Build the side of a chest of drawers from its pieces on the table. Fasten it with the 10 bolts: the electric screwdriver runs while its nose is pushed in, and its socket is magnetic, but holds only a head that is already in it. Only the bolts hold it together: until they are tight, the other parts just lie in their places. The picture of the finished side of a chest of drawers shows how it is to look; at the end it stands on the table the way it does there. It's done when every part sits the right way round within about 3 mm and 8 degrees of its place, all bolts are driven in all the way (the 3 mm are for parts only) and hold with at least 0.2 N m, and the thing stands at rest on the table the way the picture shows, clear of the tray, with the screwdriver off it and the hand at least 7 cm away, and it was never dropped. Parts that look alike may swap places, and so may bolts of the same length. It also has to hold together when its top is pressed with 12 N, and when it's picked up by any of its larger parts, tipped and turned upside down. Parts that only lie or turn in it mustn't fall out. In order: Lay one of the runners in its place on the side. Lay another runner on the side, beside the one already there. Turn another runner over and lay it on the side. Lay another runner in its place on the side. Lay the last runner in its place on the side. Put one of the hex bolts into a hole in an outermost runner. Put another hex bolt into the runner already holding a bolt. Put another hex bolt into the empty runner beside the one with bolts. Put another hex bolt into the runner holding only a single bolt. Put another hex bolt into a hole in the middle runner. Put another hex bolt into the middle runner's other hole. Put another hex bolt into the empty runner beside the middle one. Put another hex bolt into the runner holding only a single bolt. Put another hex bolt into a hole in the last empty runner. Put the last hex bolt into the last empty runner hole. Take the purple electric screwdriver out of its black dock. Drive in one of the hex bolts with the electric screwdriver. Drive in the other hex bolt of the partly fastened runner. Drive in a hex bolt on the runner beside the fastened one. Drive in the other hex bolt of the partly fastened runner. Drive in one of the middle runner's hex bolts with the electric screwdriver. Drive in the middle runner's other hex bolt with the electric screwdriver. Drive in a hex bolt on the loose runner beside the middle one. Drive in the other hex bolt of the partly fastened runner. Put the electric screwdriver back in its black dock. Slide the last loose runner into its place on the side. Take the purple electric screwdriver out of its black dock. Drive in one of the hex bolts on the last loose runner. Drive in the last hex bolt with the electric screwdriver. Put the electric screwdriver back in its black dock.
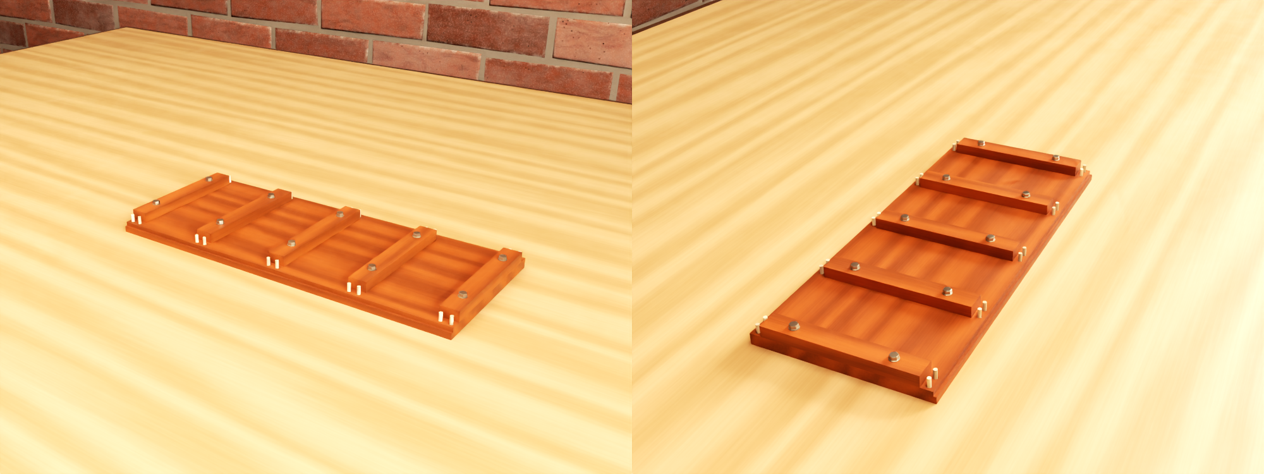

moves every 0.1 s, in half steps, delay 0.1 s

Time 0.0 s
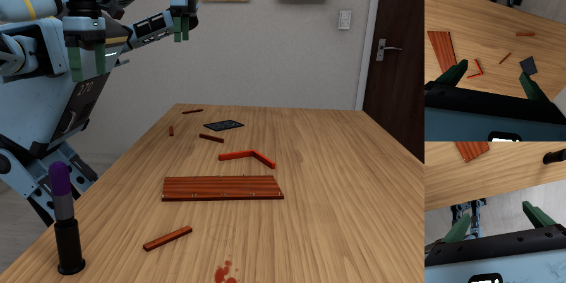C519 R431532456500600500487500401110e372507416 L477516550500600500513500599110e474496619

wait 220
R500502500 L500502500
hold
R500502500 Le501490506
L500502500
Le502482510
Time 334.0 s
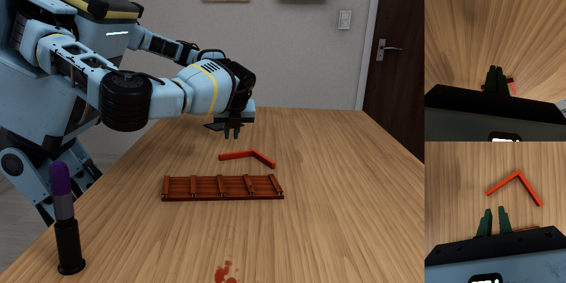C519 R515580505498585553600500504015e460538423 L515591552511592462599485493002e476539642

R481480566506500501500 L480484396458490517500
R484482560504500501500 L484486405462492517500
R488492551504500499500 L488492429472494513500
R492502538e511502516 L493494459483496507500
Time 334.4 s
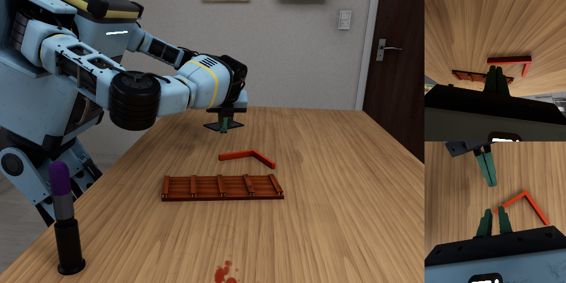C519 R511576518498583556600500503015e463539429 L511588531504578437600498503002e477546635

R494512525 L497496482492498503500
R498514514
R499512508 L500500500
hold
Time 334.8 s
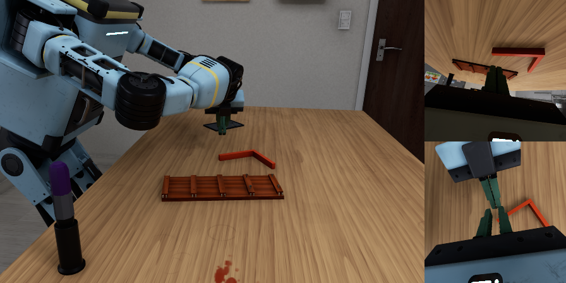C519 R511578523498582557600499503015e464540431 L511587527503575433600500504002e477547634

hold
hold
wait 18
R500502502
R501506506
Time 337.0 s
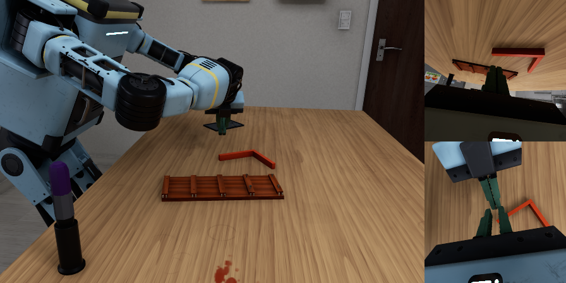C519 R510579523498582557600499504015e464540431 L510587527503575434600500504002e477547634

R500516512
R500522514500498502500
R500520512
R500512510
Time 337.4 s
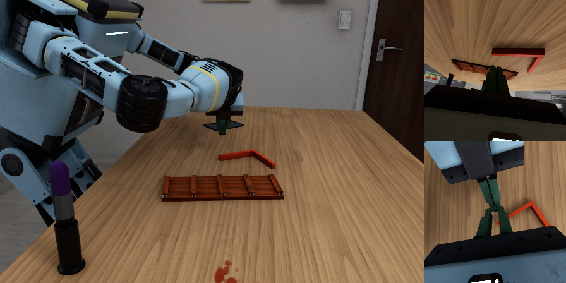C519 R511582526497582557600500504015e465542434 L510587527503575434600500504002e477547634

hold
hold
R500502500502500500485
hold
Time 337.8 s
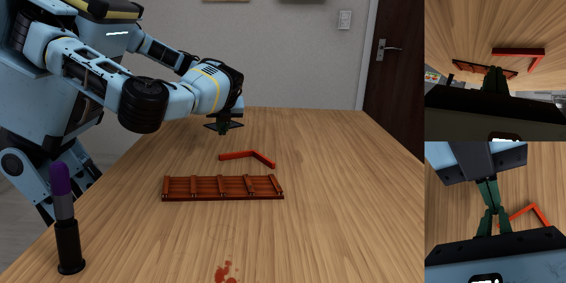C519 R511583527497582557600500504015e465542434 L510587527503575434600500504002e477547634

hold
hold
hold
hold
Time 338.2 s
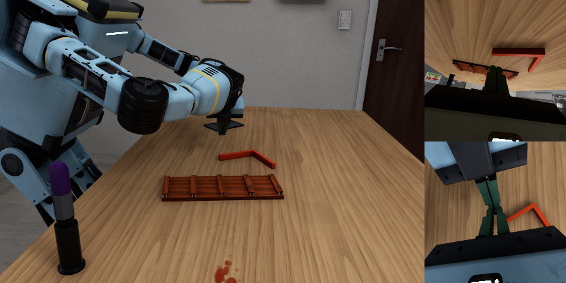C519 R511584527497582558600501505008e465543434 L510587527503575434600500504001e477547634

R500500500500502498500
hold
hold
hold
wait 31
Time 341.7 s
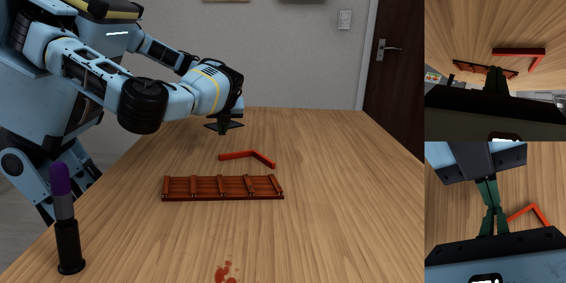C519 R511584527497582558600500504008e465543434 L510587527503575434600500504001e477547634

hold
hold
hold
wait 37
L500500500500500500514
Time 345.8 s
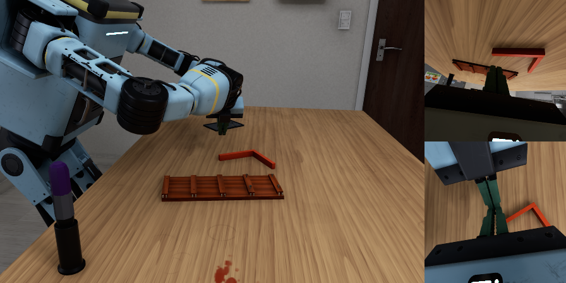C519 R511583527498582558600500504006e465543434 L510587527503575434600500504002e477547634

L500500500500500500509
hold
hold
R500496498 L500498502
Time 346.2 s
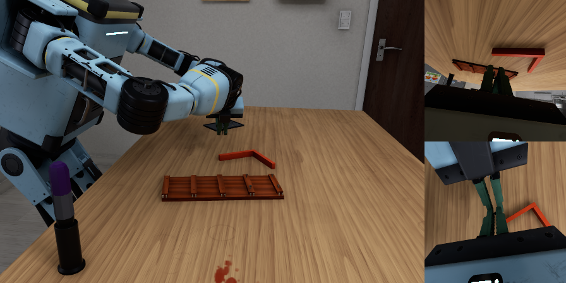C519 R510584527498582558600500504006e465543434 L510587527503575434600500504011e477547634

R501490494 L499494508
R502488486 L499490518500502498500
R500492474498500500500 L500488533502504498500
R496500456 L500492549507508495500e491474532
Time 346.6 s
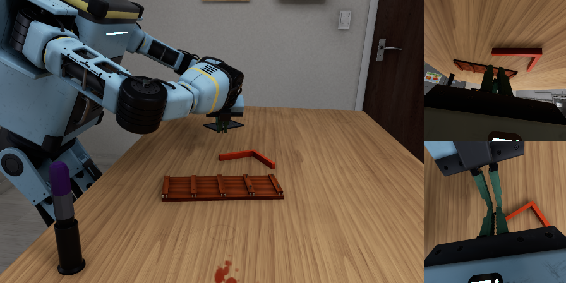C519 R510582524498582557600500504006e464542432 L510586531503575434600499503011e475546637

R496508432496500501500 L506502568516514487500
R495514414496500501500 L509510586521520482500
R494516406496500501500e462490444 L509514598525524481500
R495516401496500499500 L509514602527526481500
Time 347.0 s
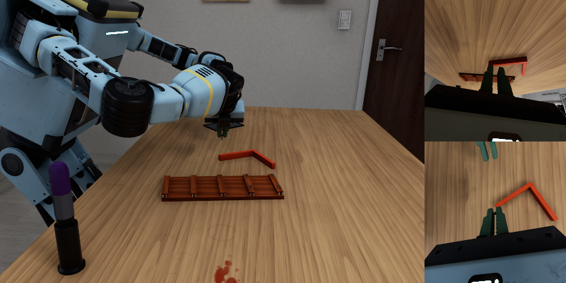C519 R509584507498583555600500504006e457540421 L512587549504583445599488488011e472539646

R497516401494498499500 L512514604527528481500
R496520403494498501500 L512516604528530483500
R496518405494500501500 L512514605528530485500
R496518416 L512514605528530487500
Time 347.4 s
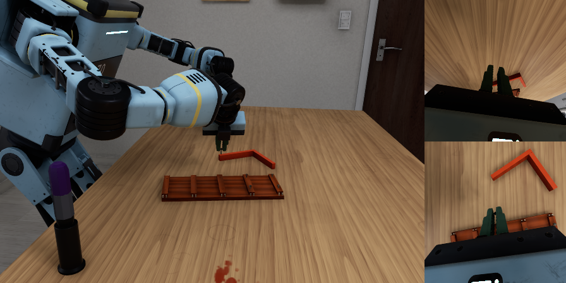C519 R508588486498586552600500504006e448539411 L514590571505592462591480464011e467533655

R496520440 L512512605529530489500e481470530
R498526464498500500500e486498488 L512512604529530489500
R499528484 L512512604529532491500
R501522496 L512510605529532493500
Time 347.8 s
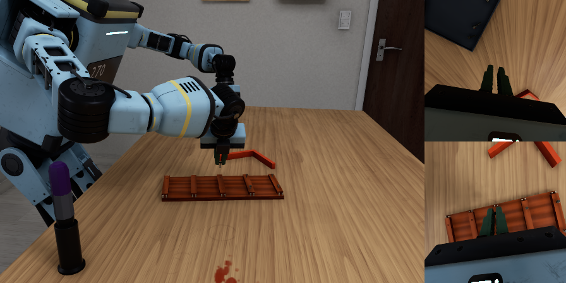C519 R508593476498586551600500504006e444538408 L517593594506598480579483441011e462527660

R498518502 L512512605530532495500
R500506502 L511508602528530495500
R500502500 L510508592526528498500
L507510576520524499500
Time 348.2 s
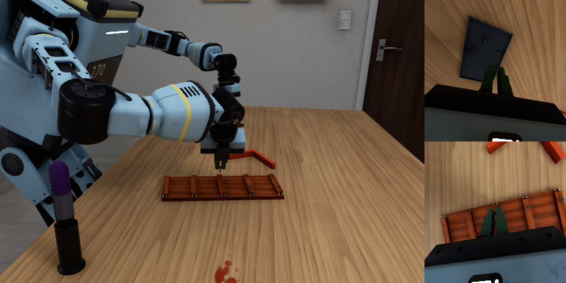C519 R508595476498586550600500504006e444539408 L520595615507600499563495422011e458525664

L504518548512516500500
L502522524508506501500
L501522508
L500516500
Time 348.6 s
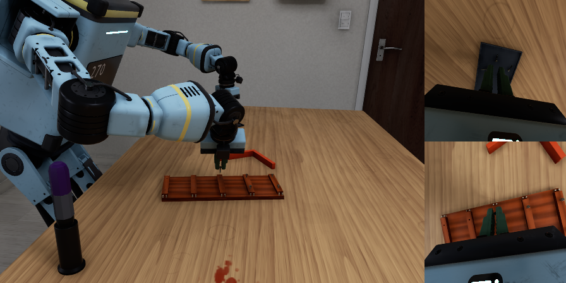C519 R508595476498586550600500504006e444539408 L520599622507600505557500418011e457525664

L500508500
L500502500
hold
hold
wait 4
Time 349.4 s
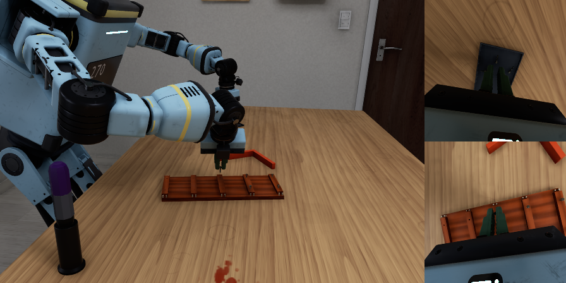C519 R508595476498586550600500504006e444539408 L520600622507600505557500418011e457526664

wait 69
R500502500 L505502503501502496500
R500504498 L509504507505502491500
R499510496 L516510511513500482500
R499514494 L525512516520498472500
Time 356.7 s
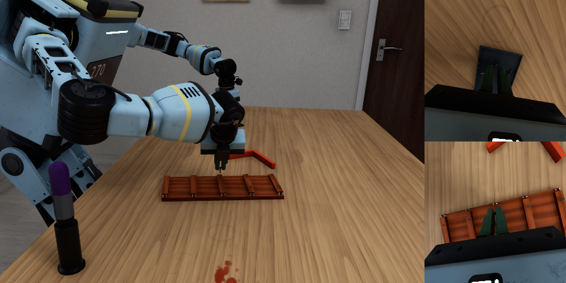C519 R508596476498586550600500504006e443540408 L522601624514598510556500417011e456526665

R499512494 L525512516518500475500
R499506496 L518510513513500482500
R500504502 L509512507506500489500
R501506506 L502514502
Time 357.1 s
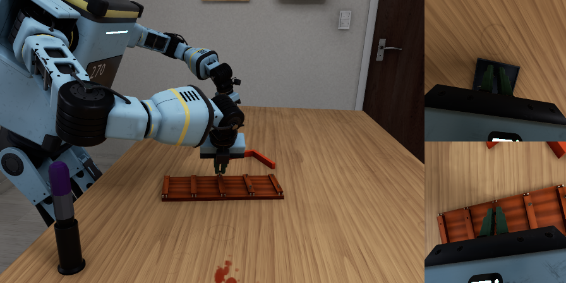C519 R507598475498586550600500504006e443540408 L526603626528594519557500418011e456528664

L500512500
L500508500
R500500498 L500504500
hold
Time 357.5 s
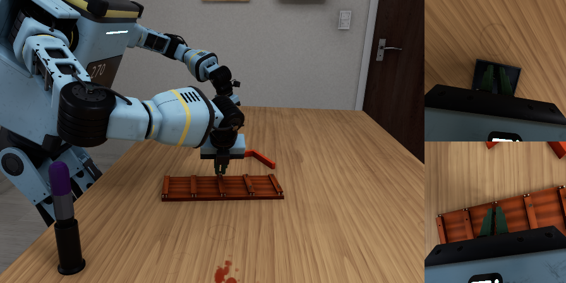C519 R508598476498586550600500504006e443541409 L526605626529594519557499418011e456528664

hold
R502500500
hold
R502500502
R500502502
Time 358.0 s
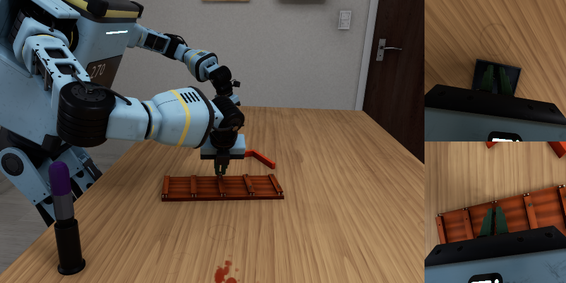C519 R508599476498586550600500504006e443541409 L526605626529594519557499418011e456528664

R498504500
hold
L500502500500500500490
hold
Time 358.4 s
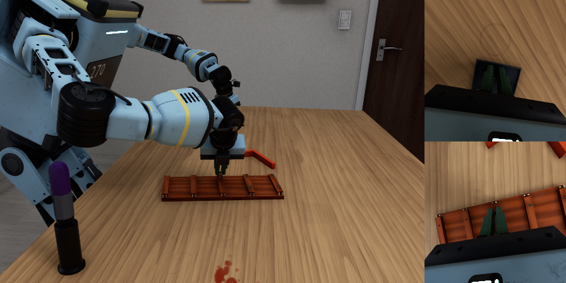C519 R508599476498586551600500504006e443541409 L526605626529594519557499418011e456528664

hold
hold
hold
hold
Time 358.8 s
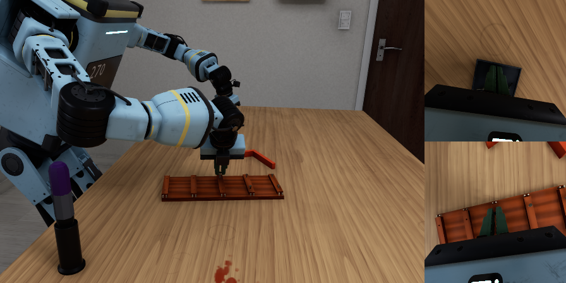C519 R508599476498586551600500504006e443541409 L526605626529594519557500418002e456528664

hold
hold
hold
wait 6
R500500500
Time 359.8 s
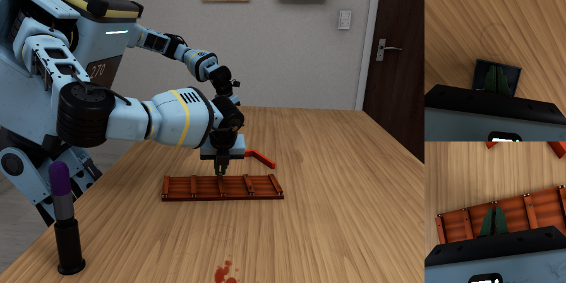C519 R508599476498586551600500504006e443541409 L526605626529594519557500418002e456528664

R500498500
R500496500
R502498500 L500502500
hold
R502502498
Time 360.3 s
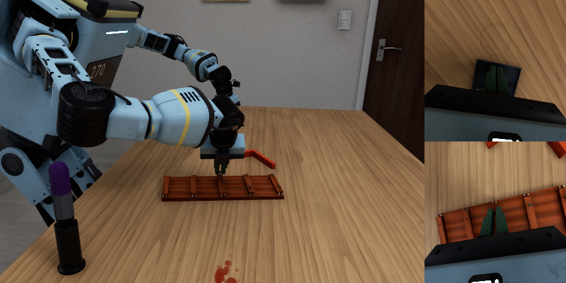C519 R508598476498586550600500504006e443541409 L526605626529594519557499418002e456528664

hold
R501500504
hold
R498500502
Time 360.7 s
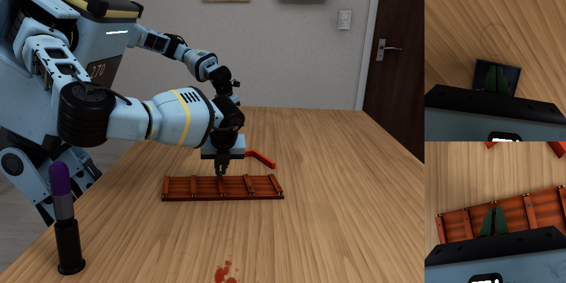C519 R508598476498586550600500504006e444541409 L526605626529594519557499418002e456528664

R496502499
R497502496
hold
R502500500
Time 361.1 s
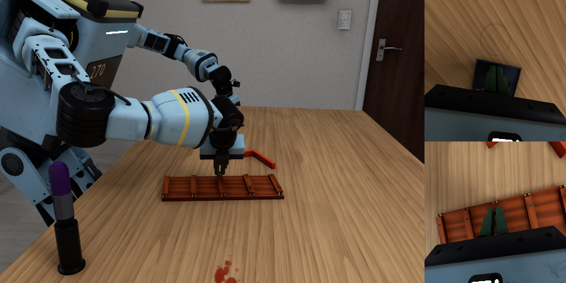C519 R507599476498586550600500504006e443541409 L526605626529594519557499418002e456528664

R502502502
hold
hold
R500504500
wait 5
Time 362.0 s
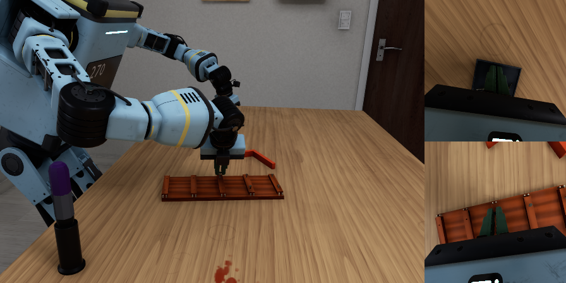C519 R508599476498586551600500504006e443541409 L526605626529594519557499418002e456528664

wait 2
R500500502
R500498502
hold
R500500502
hold
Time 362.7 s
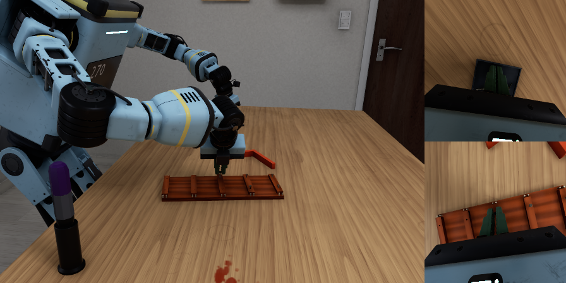C519 R508598476498586550600500504006e443541409 L526605626529594519557499418002e456528664

R499502504
R498500500
R499500494
R503500493
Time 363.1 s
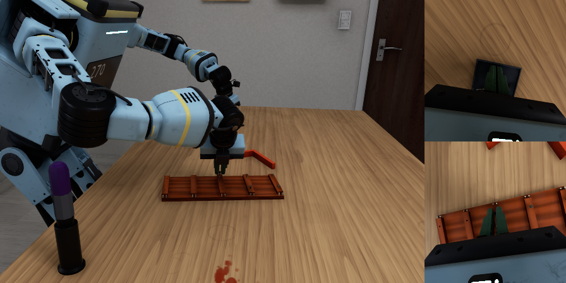C519 R507599476498586550600500504006e443541409 L526605626529594519557499418002e456528664

R506502499
R505502503
R501500506
R498502502
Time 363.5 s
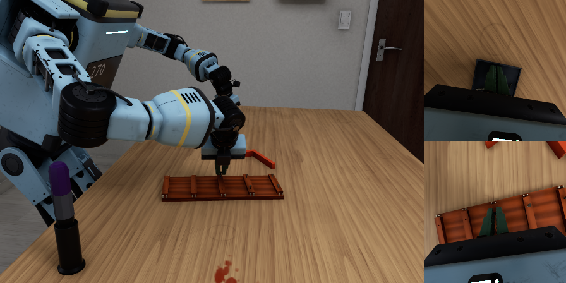C519 R508599476498586551600500504006e444541409 L526605626529594519557499418002e456528664

R498502500
R498504498
hold
hold
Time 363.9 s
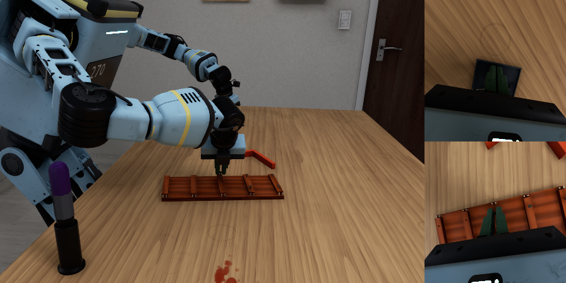C519 R508599476498586551600500504006e443541409 L526605626529594519557499418002e456528664

hold
hold
hold
hold
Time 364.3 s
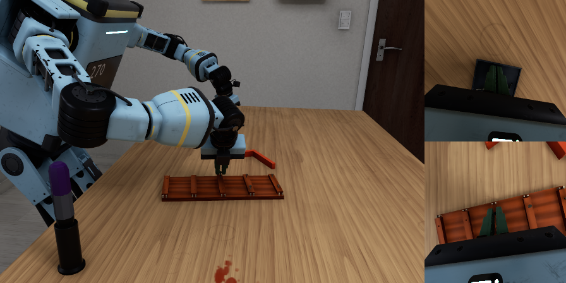C519 R508599476498586551600500504006e443541409 L526605626529594519557499418002e456528664

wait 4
R498502498
R498498498
hold
R500500500
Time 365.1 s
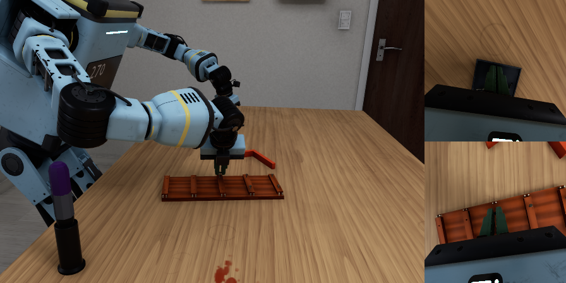C519 R508599476498586550600500504006e443541409 L526605626529594519557499418002e456528664

R502502498
R501502496
R502500502
R501500508
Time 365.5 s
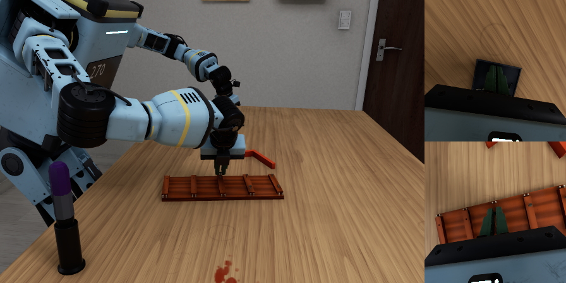C519 R508599475498586551600500504006e443541409 L526605626529594519557499418002e456528664

R497500507
R492500501
R493502495
R499502494
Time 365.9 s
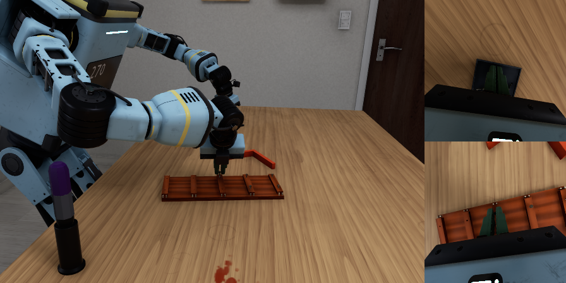C519 R507599476498586550600500504006e443541409 L526605626529594519557499418002e456528664

R504502497
R504502501
R505504503
hold
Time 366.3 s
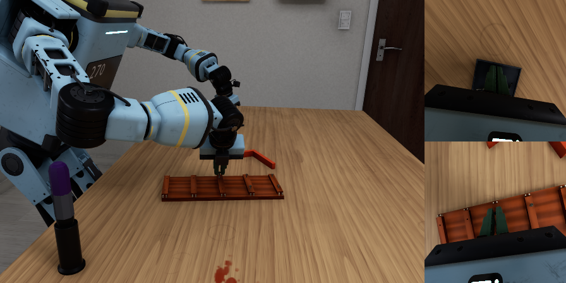C519 R507599476498586551600500504006e443541409 L526605626529594519557499418002e456528664

R500506500
hold
R500500500
hold
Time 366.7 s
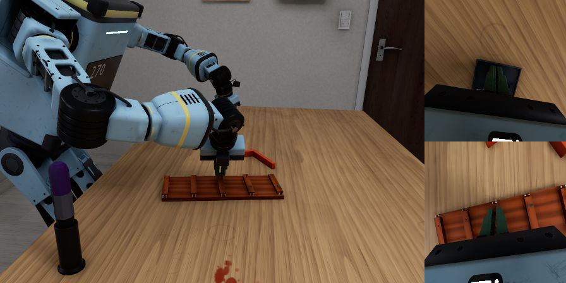C519 R508599476498586550600500504006e443542409 L526605626529594519557499418002e456528664

hold
hold
hold
hold
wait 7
